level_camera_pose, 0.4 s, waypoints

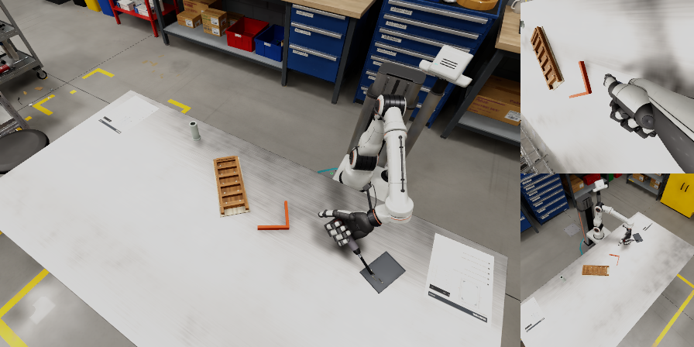R 224 999 501, -89 18 -42, -6 86 50, 0, tips 79 141 111, 31 54 86, 7 51 77, -17 53 68, -39 54 86. Base. Camera 1847, 0 78 63, 100 0 0
R556750375411518458494586550000t500500500i500500500m500500500r500500500l500500500 B500500500

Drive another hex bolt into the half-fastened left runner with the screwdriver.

R557751374411519458495587550000t500501500i500503498m500503502r500500499l500501498
